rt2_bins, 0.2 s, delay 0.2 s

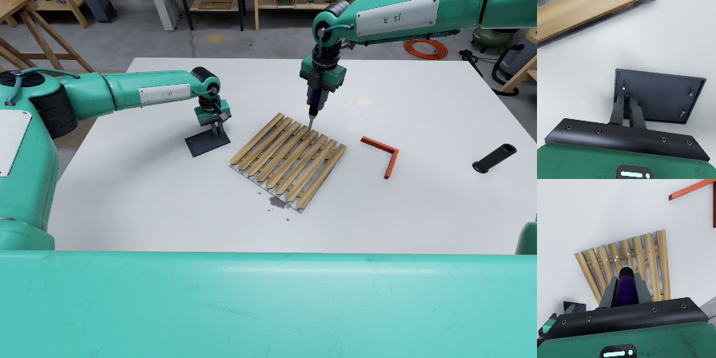R 656 -138 183, 0 -1 -100, -64 -77 0, 29. L 691 195 15, 0 0 -100, -43 90 0, 10. Base. Camera 125 1 612, 52 0 -86, 1 -100 0

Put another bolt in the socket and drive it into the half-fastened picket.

0 128 128 126 128 128 128 255 128 128 128 128 128 128 255 128 128 128
